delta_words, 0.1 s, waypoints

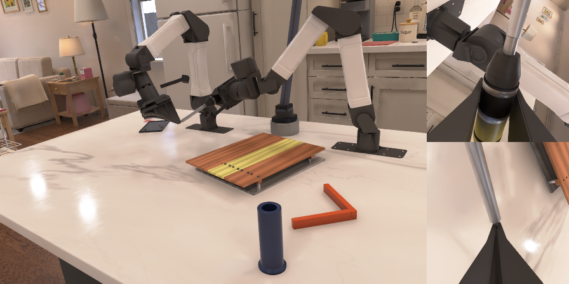R -146 307 1150, 40 82 -41, 23 -53 -82, 2. L -21 261 1219, -43 17 89, -39 -92 -2, 31. Camera 411, -3 32 95, 100 10 0

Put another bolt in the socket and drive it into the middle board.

R right 0 tipaway 9 ccw 4 tipleft 5 close 2 L right 0 tipnear 6 cw 2 tipright 3 close 5
